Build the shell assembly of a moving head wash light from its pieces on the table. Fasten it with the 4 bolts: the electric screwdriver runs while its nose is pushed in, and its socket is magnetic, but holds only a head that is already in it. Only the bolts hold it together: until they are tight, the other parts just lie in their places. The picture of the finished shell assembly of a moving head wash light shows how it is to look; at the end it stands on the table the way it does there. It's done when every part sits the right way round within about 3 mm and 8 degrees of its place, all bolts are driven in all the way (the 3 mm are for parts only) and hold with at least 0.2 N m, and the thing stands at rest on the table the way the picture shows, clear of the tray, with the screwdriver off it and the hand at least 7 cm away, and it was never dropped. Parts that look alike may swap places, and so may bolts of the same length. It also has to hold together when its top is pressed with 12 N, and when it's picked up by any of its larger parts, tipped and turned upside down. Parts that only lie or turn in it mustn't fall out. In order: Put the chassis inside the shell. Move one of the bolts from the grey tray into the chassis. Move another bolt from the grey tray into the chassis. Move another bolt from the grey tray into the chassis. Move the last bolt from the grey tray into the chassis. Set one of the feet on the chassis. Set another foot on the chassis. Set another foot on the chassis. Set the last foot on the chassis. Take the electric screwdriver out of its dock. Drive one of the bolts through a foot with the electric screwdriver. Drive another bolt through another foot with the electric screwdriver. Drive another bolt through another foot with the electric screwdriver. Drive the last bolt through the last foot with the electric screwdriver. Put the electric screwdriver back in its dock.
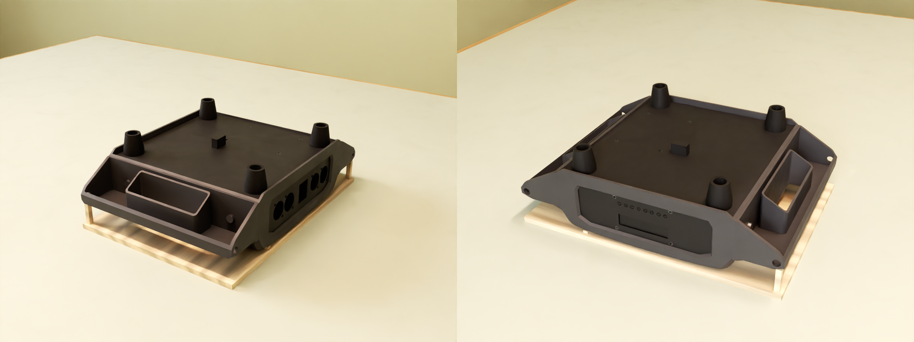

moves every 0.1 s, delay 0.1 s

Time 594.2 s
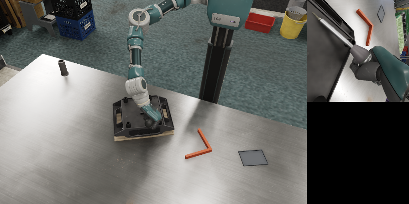C545 R493728432474589463596524489000t537564602i519534573m505533573r491528569l479527568e483644523

R502499506
R502499508
R501499510
R501498511
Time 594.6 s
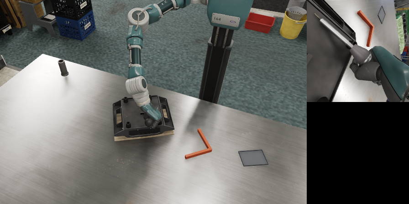C545 R493729434474589464596524489000t537564602i519534573m505533573r491528569l479527568e482644525

R501498510
R502498510500500500500
R504499510
R504499510
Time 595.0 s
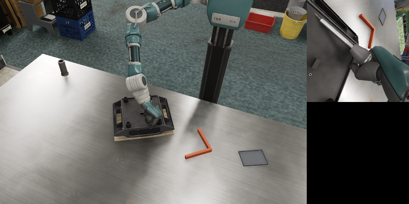C545 R494729439474590464596524490000t537564602i519534573m505533573r491528569l479527568e479643528

R504498511r498512481e496497505
R504498511
R503498510500500499500
R504499510501500499500l499513480
